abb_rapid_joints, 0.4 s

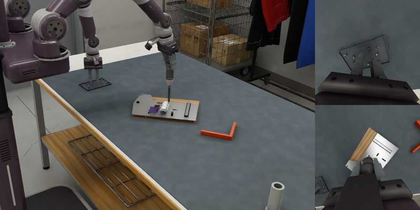R joints 2 47 25 64 0 30 1, 612 -207 219, 26 -1 -97, -3 -100 1, 36. L joints 3 51 49 68 -15 11 74, 433 221 36, 2 5 -100, -89 46 0, 24. Torso joints 815. Base. Camera -435 -1485 845, 54 71 -45, 80 -60 2
T_ROB_R: MoveAbsJ [1.7,46.8,24.7,63.9,-0.4,29.8,0.7], vmax, fine, tool0;
T_ROB_R: g_MoveTo 36.3;
T_ROB_L: MoveAbsJ [3.4,50.8,49.1,67.7,-14.8,10.8,73.8], vmax, fine, tool0;
T_ROB_L: g_MoveTo 23.8;
Set_torso [814.9];
Set_base [0.0,0.0,0.0];

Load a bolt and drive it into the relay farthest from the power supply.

T_ROB_R: MoveAbsJ [1.9,47.3,24.8,63.7,-0.4,29.3,0.5], vmax, fine, tool0;
T_ROB_R: g_MoveTo 26.7;
T_ROB_L: MoveAbsJ [3.4,50.8,49.1,67.7,-14.9,10.8,74.0], vmax, fine, tool0;
Set_base [0.0,0.2,0.0];
